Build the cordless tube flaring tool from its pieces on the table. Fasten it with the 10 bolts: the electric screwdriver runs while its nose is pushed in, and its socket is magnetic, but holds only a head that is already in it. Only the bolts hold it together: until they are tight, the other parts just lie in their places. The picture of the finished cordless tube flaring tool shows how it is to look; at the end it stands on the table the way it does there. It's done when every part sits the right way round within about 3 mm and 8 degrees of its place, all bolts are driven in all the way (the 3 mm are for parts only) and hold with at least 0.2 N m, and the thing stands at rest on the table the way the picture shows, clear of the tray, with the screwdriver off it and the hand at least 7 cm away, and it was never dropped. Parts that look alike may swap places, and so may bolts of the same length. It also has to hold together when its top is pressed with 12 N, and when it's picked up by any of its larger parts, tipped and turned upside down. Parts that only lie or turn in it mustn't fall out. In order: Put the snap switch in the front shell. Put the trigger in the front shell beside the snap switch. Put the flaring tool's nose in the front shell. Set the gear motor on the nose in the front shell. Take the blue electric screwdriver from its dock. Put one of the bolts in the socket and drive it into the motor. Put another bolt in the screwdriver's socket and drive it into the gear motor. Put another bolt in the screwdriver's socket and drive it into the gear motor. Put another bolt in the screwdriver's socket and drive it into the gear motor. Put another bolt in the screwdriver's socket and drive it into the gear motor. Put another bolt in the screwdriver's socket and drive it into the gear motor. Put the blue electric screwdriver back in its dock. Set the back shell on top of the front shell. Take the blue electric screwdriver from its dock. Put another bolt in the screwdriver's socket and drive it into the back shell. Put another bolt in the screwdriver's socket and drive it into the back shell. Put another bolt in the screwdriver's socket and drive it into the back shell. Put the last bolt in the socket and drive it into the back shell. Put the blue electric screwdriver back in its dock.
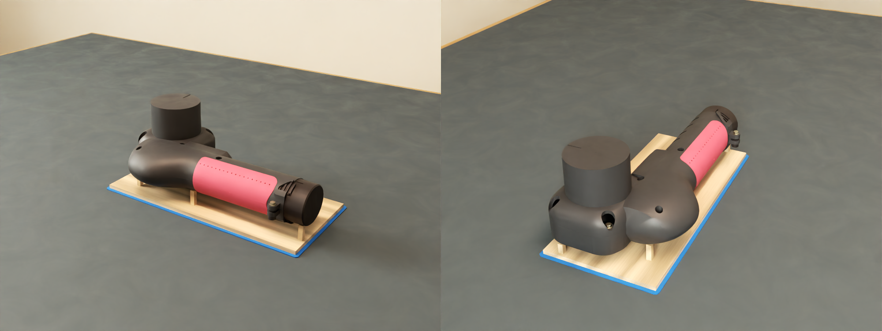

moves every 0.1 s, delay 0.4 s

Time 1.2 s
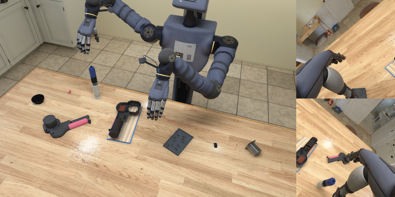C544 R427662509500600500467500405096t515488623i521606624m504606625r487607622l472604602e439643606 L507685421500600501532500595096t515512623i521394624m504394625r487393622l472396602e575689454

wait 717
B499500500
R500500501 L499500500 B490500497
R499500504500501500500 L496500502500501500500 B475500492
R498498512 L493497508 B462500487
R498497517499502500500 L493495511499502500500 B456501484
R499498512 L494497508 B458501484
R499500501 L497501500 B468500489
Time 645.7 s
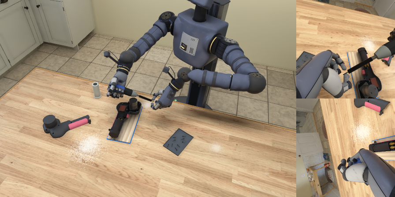C544 R462682435514495401443581488000t537564603i520539569m505537569r491534568l478531567e475706553 L505713456433567533515468594003t518466607i518439608m506457574r490460566l478461559e618669444

hold
Rt497510494
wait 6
R498497501 L503500500
R494495501501500500500 L508499498
R495493503500500504500 L515502495498501499500t500502500i500498500
R503492507499499511500 L521507489496503497500
R513493512499498518500 L525514485494506494500
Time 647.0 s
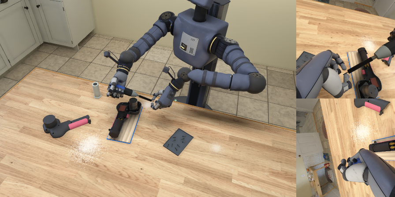C544 R462682435514495401443581488000t537564603i520539569m505537569r491534568l478531567e475706553 L505713456433567533515468594003t518466607i518439608m506457574r490460566l478461559e618669444

R520495515498498524500 L527521482492508492500
R525496517498498527500 L528526480491509491500
R527496518498497529500e491511518 L528527480490510490500
R526496518497497529500 L529527481489510490500e518502506
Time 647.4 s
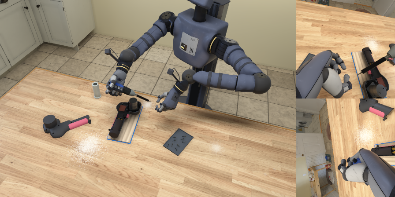C544 R461680437515495401433573486000t537564603i520539569m505537569r491533568l478531567e474706554 L512715452437570533517472594006t518468607i518437608m506457574r490460566l478461559e625670445

R526497518497497528500t498510494 L528526481490510491500
R525497517497497527500l501507478e494505517 L528525480490510490500
R522497515498498524500 L528527480490510490500
R516503512499498519500 L527526480490510491500
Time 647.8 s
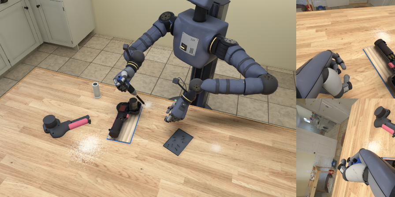C544 R472679445520499402410538481000t537564603i520539569m505537569r491533568l478531567e471711561 L525727443452583530528482594006t518468607i518437608m506457574r490460566l478461559e634673447

R509512507499499511500e498509511 L525525480491509491500
R504518503499499504500 L521521481492507492500
R502520501 L518518485493506493500
R501516501501500501500 L514513490494505495500
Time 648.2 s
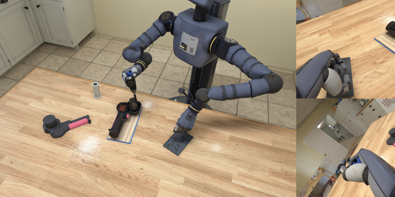C544 R483679452524503403403497476000t537564603i520539569m505537569r491533568l478531567e468715570 L540741433471593521542492590006t518468607i518437608m506457574r490460566l478461559e643675451

R500511501t497510494e500504504 L510509494496503497500
R499507501l500507478 L506505497498502498500
L503502499
hold
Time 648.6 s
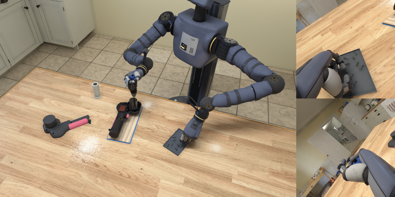C544 R484686453525503403403493475000t537564603i520539569m505537569r491533568l478531567e469720572 L547749426482597514549496587006t518468607i518437608m506457574r490460566l478461559e645676452

hold
hold
Rm500507482
hold
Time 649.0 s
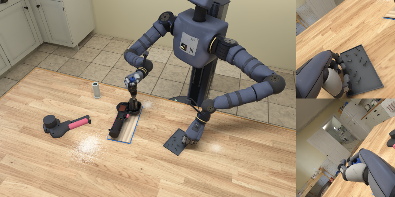C544 R484689453524503403403493475000t537564603i520539569m505537569r491533568l478531567e470721573 L550751424485598512552497586006t518468607i518437608m506457574r490460566l478461559e646677452

Rt496510493
hold
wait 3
Rt497509495
hold
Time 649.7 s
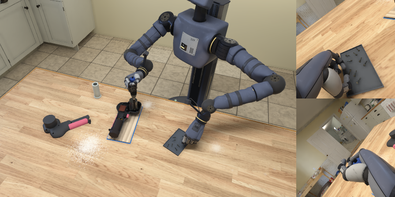C544 R484689453524503403403493475000t537565602i520539569m506537569r491533568l478531567e470721573 L550751424485598512552497586006t518468607i518437608m506457574r490460566l478461559e646677452

Rm499507482
hold
hold
hold
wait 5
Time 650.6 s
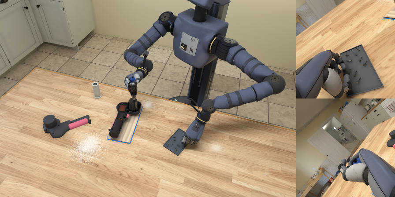C544 R484689453524503403403493475000t537564602i520539569m505537569r491533568l478531567e470721573 L550751424485598512552497586006t518468607i518437608m506457574r490460566l478461559e646677452

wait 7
Rt498510494
hold
hold
hold
Rm500507482
Rl501508478
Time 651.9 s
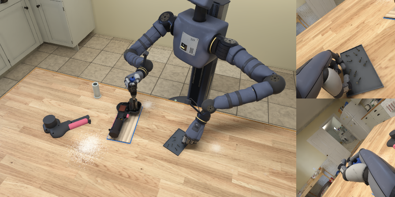C544 R484689453524503403403493475000t537564602i520539569m505537569r491533568l478531567e470721573 L550751424485598512552497586006t518468607i518437608m506457574r490460566l478461559e646677452

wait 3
Rt497510494
Rl500507478
hold
Ri501506482
hold
hold
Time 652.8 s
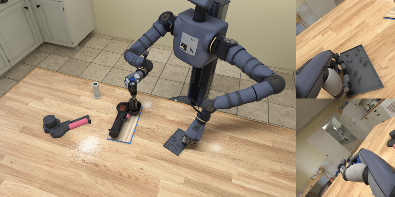C544 R484689453524503403403493475000t537564603i520539569m506537569r491533568l478531567e470721573 L550751424485598512552497586006t518468607i518437608m506457574r490460566l478461559e646677452

Rm499507482
hold
Rt496510494i500506483
hold
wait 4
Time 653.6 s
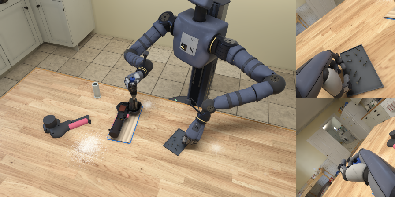C544 R484689453524503403403493475000t537564603i521539569m505537569r491533568l478531567e470721573 L550751424485598512552497586006t518468607i518437608m506457574r490460566l478461559e646677452

hold
Ri500506483
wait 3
Rt497510494
Ri500506483
hold
hold
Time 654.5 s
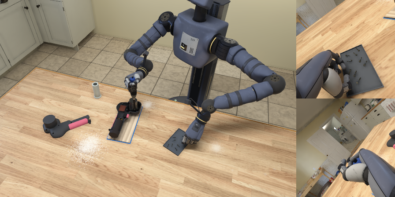C544 R484689453524503403403493475000t537564603i520539569m505537569r491533568l478531567e470721573 L550751424485598512552497586006t518468607i518437608m506457574r490460566l478461559e646677452

hold
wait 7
Rt498510494
hold
hold
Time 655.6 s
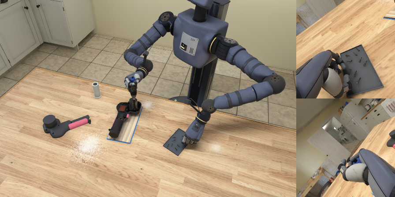C544 R484689453524503403403493475000t537564603i520539569m505537569r491533568l478531567e470721573 L550751424485598512552497586006t518468607i518437608m506457574r490460566l478461559e646677452

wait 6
Rt497510493
hold
hold
Ri501506483m500507483
hold
hold
hold
Rt497509495
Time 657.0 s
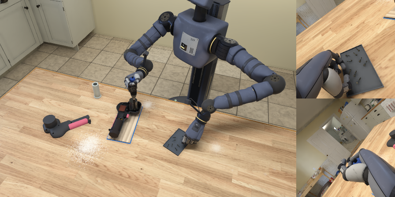C544 R484689453524503403403493475000t537565602i520539569m505537569r491533568l478531567e470721573 L550751424485598512552497586006t518468607i518437608m506457574r490460566l478461559e646677452

hold
Ri500506483
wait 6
R500501501 L499503500500497500500
R500503501t496510494 L497507499502494499500
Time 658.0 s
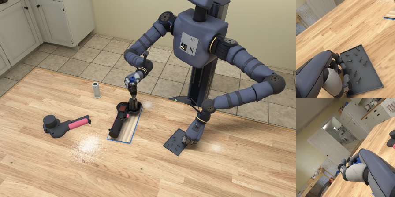C544 R484689453524503403403493475000t537564602i520539569m506537569r491533568l478531567e470721573 L550751424485598512552497586006t518468607i518437608m506457574r490460566l478461559e646677452

R499504501 L497510498503492498500
R499504501 L497512498502492499500
L497512499501495499500
R500500501m499507482 L499510499
R500499501 L500506500
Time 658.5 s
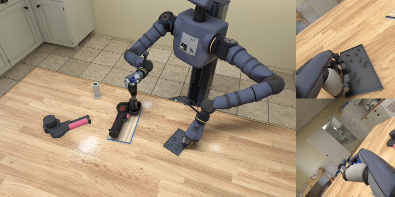C544 R484690453524503403403493475000t537564602i520539569m506537569r491533568l478531567e470722574 L549753424485598513546495588006t518468607i518437608m506457574r490460566l478461559e643677451

L501504501i499499501
hold
Rt497510494 L501504501501500500500
Ri500506484 Lt499501500
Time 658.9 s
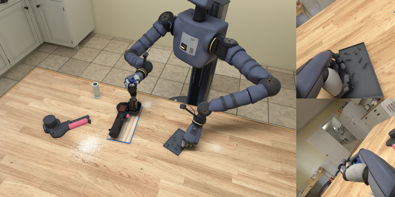C544 R484691454524503403403493475000t536564602i520539569m506537569r491533568l478531567e470723574 L548757423485598514541493591006t518468607i518438607m506457574r490460566l478461559e640678449

Li499498502
hold
hold
hold
Li499497503
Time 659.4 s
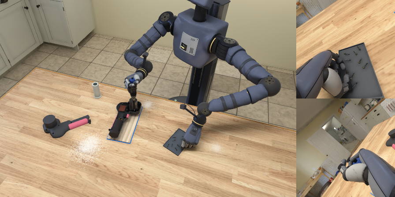C544 R484691454524503403403493475000t536564603i520539569m505537569r491533568l478531567e470723574 L548757423485598513540494591006t518468606i518438607m506457574r490460566l478461559e640678449

hold
Rt498510494 Lt501500500
hold
Li499497503
Li499496503
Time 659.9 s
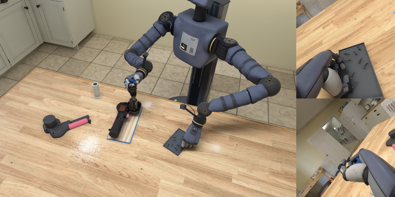C544 R484691454524503403403493475000t537564603i520539569m505537569r491533568l478531567e470723574 L548757423485598513540494591006t517469606i518438607m506457574r490460566l478461559e640678450

hold
hold
hold
hold
Li499495503
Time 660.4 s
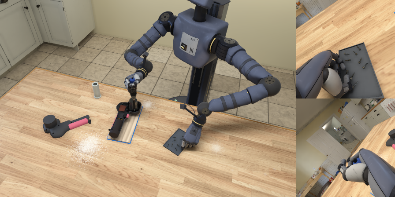C544 R484691454524503403403493475000t537564603i520539569m505537569r491533568l478531567e470723574 L548757423484598513540494591006t518469606i518438607m506457574r490460566l478461559e640678450

hold
hold
hold
hold
Rt497510494
